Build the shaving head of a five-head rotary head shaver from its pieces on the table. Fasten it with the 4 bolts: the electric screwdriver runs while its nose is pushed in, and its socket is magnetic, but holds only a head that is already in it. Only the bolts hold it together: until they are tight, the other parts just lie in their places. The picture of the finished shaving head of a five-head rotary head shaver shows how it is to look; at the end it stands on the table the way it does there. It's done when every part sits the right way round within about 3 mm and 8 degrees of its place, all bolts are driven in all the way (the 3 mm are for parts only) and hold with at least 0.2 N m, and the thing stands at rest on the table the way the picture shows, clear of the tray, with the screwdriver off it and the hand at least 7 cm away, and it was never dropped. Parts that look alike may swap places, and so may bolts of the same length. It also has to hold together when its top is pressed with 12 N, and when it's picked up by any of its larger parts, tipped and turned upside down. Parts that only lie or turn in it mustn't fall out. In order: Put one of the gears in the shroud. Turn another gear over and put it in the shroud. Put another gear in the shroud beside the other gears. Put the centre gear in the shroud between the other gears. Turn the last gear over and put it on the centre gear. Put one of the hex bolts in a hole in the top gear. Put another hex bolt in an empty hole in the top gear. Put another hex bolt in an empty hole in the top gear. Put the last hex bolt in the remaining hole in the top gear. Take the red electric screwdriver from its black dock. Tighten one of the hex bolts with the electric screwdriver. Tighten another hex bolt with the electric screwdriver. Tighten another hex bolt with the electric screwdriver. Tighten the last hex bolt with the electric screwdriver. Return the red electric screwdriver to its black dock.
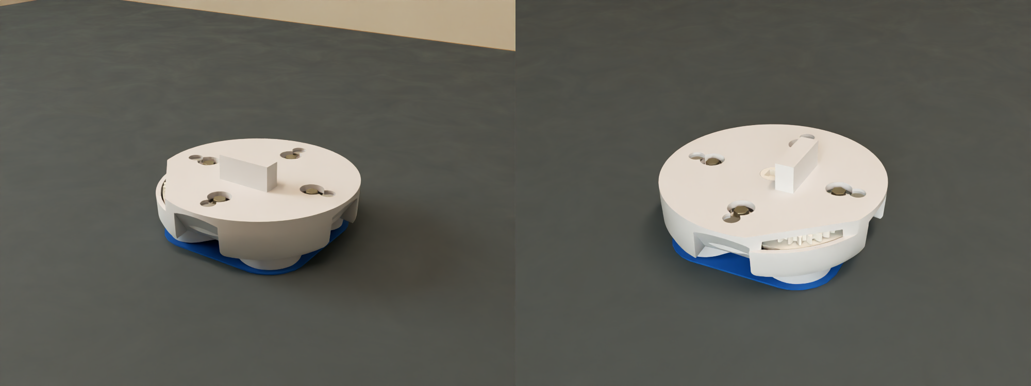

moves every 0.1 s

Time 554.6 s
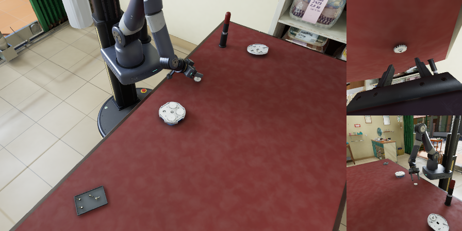C552 R533729502565564541446501584058e477610495

hold
hold
hold
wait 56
R500500500499499501500
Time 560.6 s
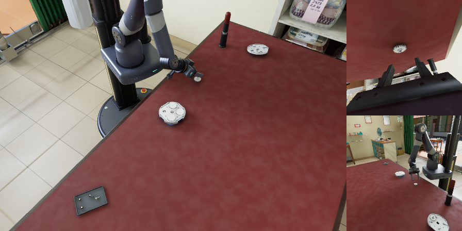C552 R533729502564564541446501584058e477610495

R500500500498498502500
R499499500495496505500
R498499500492493508500
R498499499489491510500
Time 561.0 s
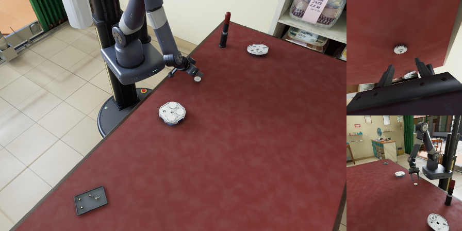C552 R533729502555574540439503579058e476608499

R499500498486490512500
R499500498485489513500
R498499498485489513500
R498499498485489513500
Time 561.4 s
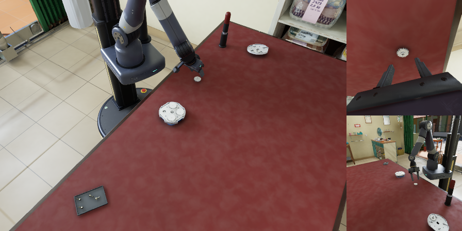C552 R532729502533590528426506567058e475605508

R498500498485489514500
R499500497485489514500
R499499497485489513500
R498499498487491512500
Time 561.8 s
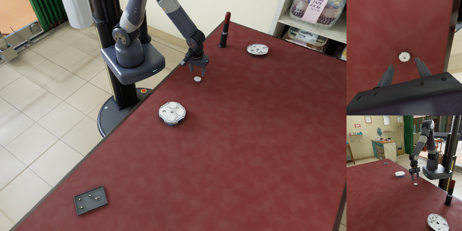C552 R532729501510599511415503552058e477605514

R498499498489492510500
R498499498492494507500
R499500499495497504500
R499500499497498502500
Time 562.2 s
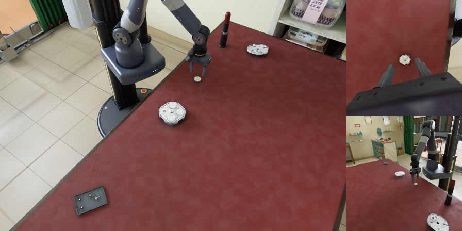C552 R532729500500600500411500546058e480605517

hold
hold
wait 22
R499499500500500500466
R500503501
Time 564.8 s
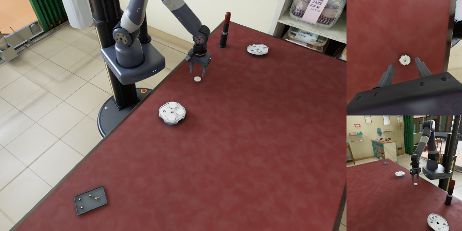C552 R532729500500600500411500545056e480605517

R500510503
R501516504
R502520504
R501518503
